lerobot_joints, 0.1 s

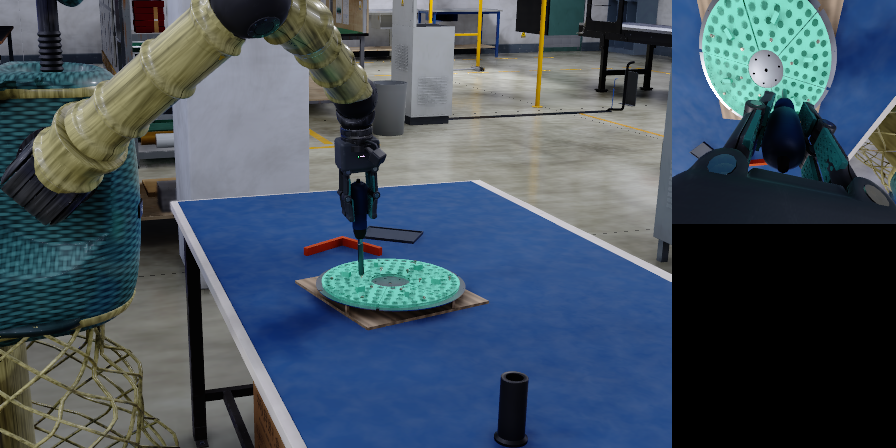R joints 135 30 50 117 -60 -58 -33, 641 -53 185, 6 8 -100, -99 -15 -7, 34. Torso joints 513. Base. Camera 370 -1765 646, 13 95 -27, 99 -13 0
{"j1.pos": 135.0, "j2.pos": 29.7, "j3.pos": 49.5, "j4.pos": 116.5, "j5.pos": -60.1, "j6.pos": -58.0, "j7.pos": -33.0, "grip.pos": 30, "t1.pos": 512.5, "forward.pos": 0.0, "left.pos": 0.0, "turn_left.pos": 0.0}

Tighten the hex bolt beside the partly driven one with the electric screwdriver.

{"j1.pos": 135.0, "j2.pos": 29.8, "j3.pos": 49.5, "j4.pos": 116.5, "j5.pos": -60.0, "j6.pos": -58.0, "j7.pos": -33.1, "grip.pos": 21, "t1.pos": 512.6, "forward.pos": 0.0, "left.pos": 0.0, "turn_left.pos": 0.0}
